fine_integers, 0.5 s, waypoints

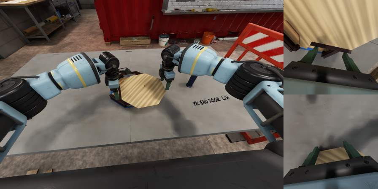R 636 -198 79, 0 -4 -100, -99 -14 1, 79. L 591 113 75, -1 4 -100, -99 -14 1, 80. Base. Head -5 51. Camera 199 -6 522, 63 -6 -78, -9 -100 0
63560,-19788,7898,23464,-20383,425,7916,59122,11341,7521,-23575,20443,552,7979,0,0,0,-899,8883

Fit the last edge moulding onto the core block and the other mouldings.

63293,-18470,8007,23688,-20538,6,7910,59087,10109,7850,-23763,20549,97,7964,4680,6390,-1,-898,8882
